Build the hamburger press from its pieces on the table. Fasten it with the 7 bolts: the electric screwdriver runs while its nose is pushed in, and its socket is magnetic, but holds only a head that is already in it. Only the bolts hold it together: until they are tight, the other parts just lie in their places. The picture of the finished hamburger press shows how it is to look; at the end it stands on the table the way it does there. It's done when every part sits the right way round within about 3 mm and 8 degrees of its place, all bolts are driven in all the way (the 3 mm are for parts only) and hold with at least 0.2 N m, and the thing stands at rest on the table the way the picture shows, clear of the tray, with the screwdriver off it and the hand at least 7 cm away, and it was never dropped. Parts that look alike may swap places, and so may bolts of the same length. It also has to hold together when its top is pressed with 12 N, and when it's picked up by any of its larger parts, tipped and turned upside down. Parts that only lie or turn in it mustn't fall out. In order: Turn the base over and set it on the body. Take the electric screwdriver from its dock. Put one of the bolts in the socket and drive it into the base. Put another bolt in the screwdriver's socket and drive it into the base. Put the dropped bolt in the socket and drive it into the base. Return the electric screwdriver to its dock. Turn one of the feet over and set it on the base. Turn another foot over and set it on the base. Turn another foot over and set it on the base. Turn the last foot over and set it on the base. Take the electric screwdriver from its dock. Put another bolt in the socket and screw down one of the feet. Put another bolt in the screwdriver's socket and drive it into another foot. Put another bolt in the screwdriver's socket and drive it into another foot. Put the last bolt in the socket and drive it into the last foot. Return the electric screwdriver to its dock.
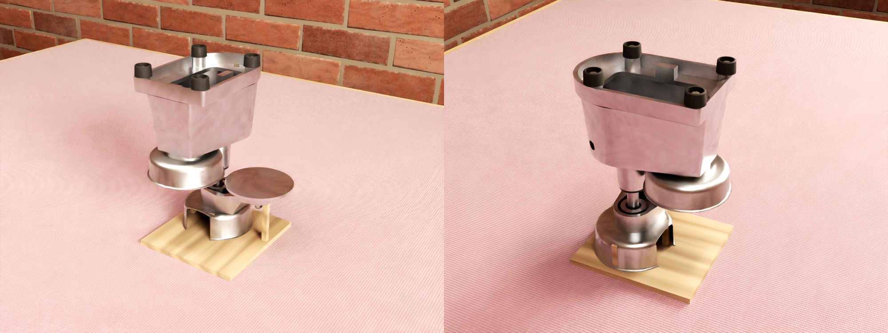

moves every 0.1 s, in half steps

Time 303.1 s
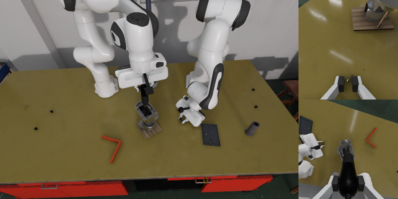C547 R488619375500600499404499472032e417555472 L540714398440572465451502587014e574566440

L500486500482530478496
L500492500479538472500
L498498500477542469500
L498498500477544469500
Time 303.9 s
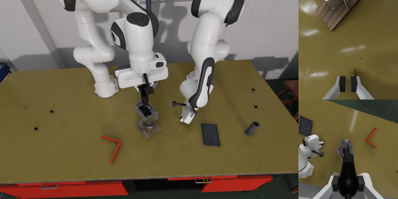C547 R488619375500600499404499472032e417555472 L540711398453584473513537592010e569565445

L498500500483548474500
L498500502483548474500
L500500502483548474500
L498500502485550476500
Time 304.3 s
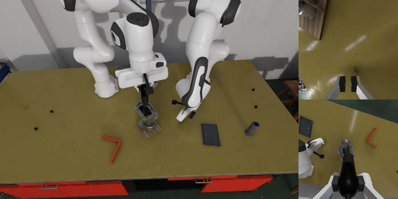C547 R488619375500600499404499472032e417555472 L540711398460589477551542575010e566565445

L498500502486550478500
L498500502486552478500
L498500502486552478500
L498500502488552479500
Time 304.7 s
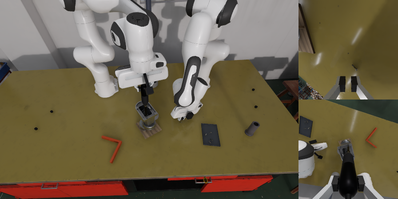C547 R488619375500600499404499472032e417555472 L539711398468593482584537540010e563566446

L498500500488552479500
L498498500490552481500
L498500500490554483500
L498500500492554483500
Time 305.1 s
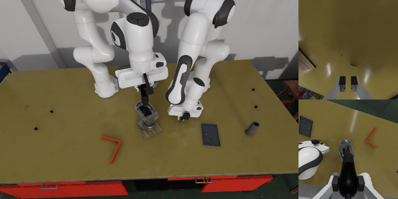C547 R488619375500600499404499472032e417555472 L539711398475596486597526501010e562566446

L500500502492554483500
L500498500492554483500
L498498500494554485500
L498500500496554485500
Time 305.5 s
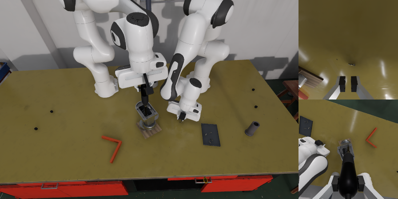C547 R488619375500600499404499472032e417555472 L539711399482598490591513462010e561566447

L500500500495556487500
L500498500495556487500
L498498500495556487500
L498500502497556488500
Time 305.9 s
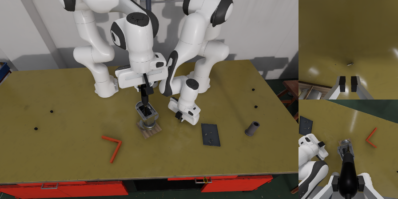C547 R488619375500600499404499472032e417555472 L539711399487599493572505431010e560565449

L500500502497556490500
L500500502499556490500
L500500502501558490500
L498500500501558492500
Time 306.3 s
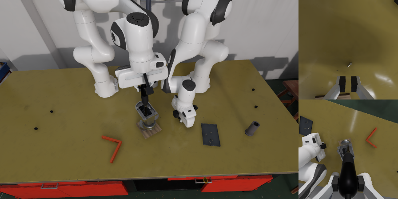C547 R488619375500600499404499472032e417555472 L539711399494600497533500406010e559565450

L498500498501554492500
L500502498501550494500
L500508500501542494500
L500514502502530496500
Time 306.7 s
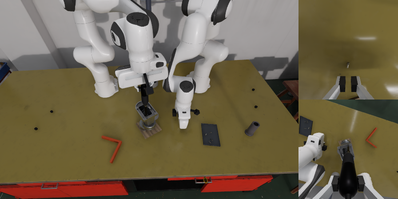C547 R488619375500600499404499472032e417555472 L538712399499600500496500400010e559565450

L498514502502518498500
L500514500500508500500
L500510500
hold
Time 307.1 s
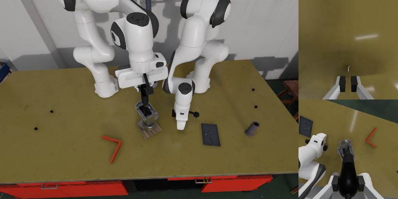C547 R488619375500600499404499472032e417555472 L538715399500600500487500401010e558567447

hold
hold
hold
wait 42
L500504500
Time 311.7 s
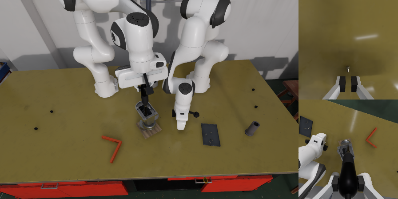C547 R488619375500600499404499472032e417555472 L538715399499600500488500401010e558567447

L500508500
L500514502
L500516502
L500516502
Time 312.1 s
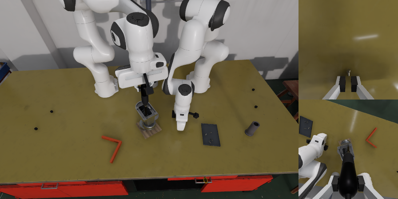C547 R488619375500600499404499472032e417555472 L538718400499600500488500401010e557569445

L500510500
L500506498
hold
hold
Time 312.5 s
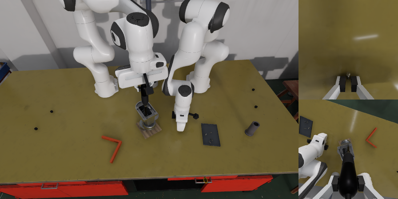C547 R488619375500600499404499472032e417555472 L538719399499600500488500401010e556570443

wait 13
L500502500
Le490502503
L500502500
hold
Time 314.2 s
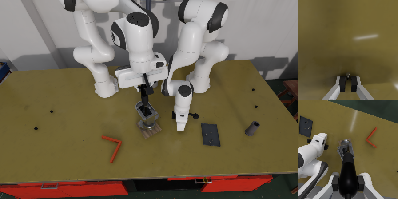C547 R488619375500600499404499472032e417555472 L538719399499600500488500401010e555570444

hold
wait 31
L500500500500500500490
R502496500
R504496500
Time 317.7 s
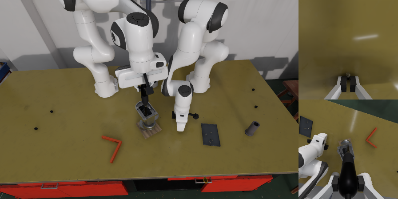C547 R488619375500600499404499472032e417555472 L538719399499600500488500401003e555570444

R508496503
R510498505
R511498505
R514496504
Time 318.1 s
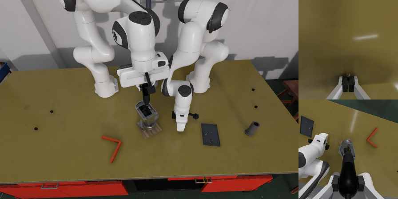C547 R490619376500600499404499472032e418556472 L538719399499600500488500401002e555570444

R514494504
R514494504
R512494503 L500496500
R514496504 L500490500
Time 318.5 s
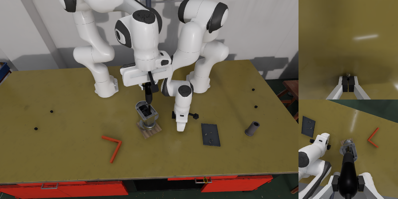C547 R493618377500600499404499472032e418556471 L538719399499600500488500401002e555570444

R513496505 L498480500500496502500
R515496506 L498474498502492504500
R515494506 L498470496501480508500
R515496506 L498468496503470512500
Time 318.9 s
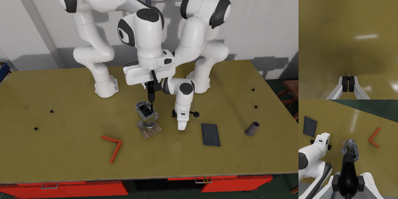C547 R496617378500600499404499472032e418556470 L538714399496600500495500400002e558567447

R513494505 L496468496504460519500
R511494505 L496470496506452523500
R511494505 L496472498509448525500
R513496505 L494472495511448525500
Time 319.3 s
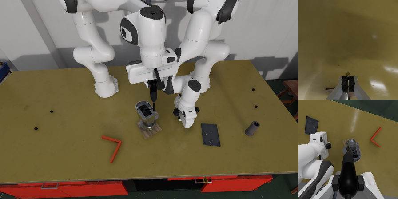C547 R499617379500600499404499472032e419556469 L537708398481598500528505404002e566563450

R514496504 L494472495514448524500
R514496504 L494472495515450524500
R514496504 L497470494517450524500
R515496506 L497470492519452524500
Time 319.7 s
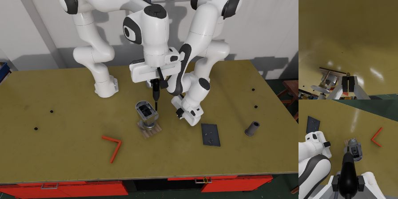C547 R502616380500600499404499472032e419556468 L536702397464593500559522422002e571560454

R513496505 L495470491521452524500
R513496505 L495470491523452525500
R513496505 L495470491525454525500
R515496506 L495472493527456525500
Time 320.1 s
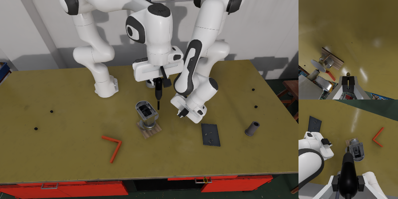C547 R505616381500600499404499472032e420556467 L535696396449586499575545452002e575558458

R513498505 L495474493530458523500
R511498505 L495474493532458524500
R511498505 L495474491532458524500
R513498507 L495474491534460524500
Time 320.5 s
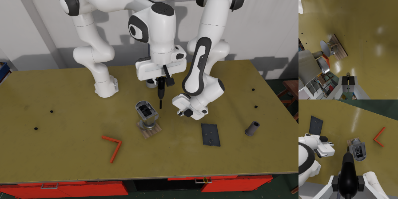C547 R507616382500600499404500472032e420557465 L534690394435576499575565489002e577557461

R515498508 L493476493536462524500
R515496506 L493476493538464524500
R515496506 L493476493540466524500
R513498505 L495476491542468525500
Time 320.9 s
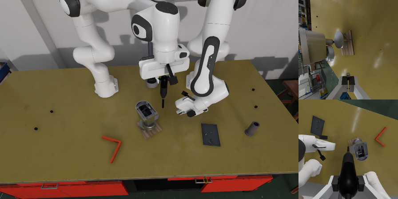C547 R510615383500600498404499472032e421557464 L532685393423564498561574528002e579557461

R513498505 L493476493542470525500
R513496505 L493478493544470525500
R513496505 L491480493544472525500
R514498504 L489482493546474523500
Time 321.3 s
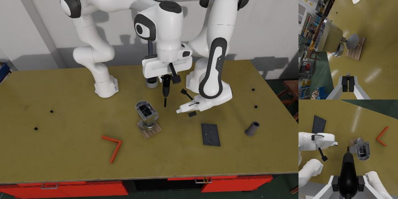C547 R513615385500600498404499472032e421557463 L531681391413550498538568562002e581557459

R514500504 L489482495546476523500
R513500505 L490480495548478525500
R513498507 L490480495548482525500
R513498505 L489482495550484524500
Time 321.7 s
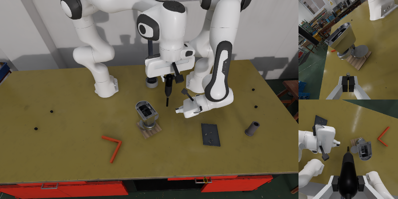C547 R516615386500600499404499472032e422558461 L528677390406535498516546587002e581558456

R513500505 L488484497550484524500
R513500507 L488486497550486524500
R513500507 L484488496546488521500
R511500505 L480490498538492518500
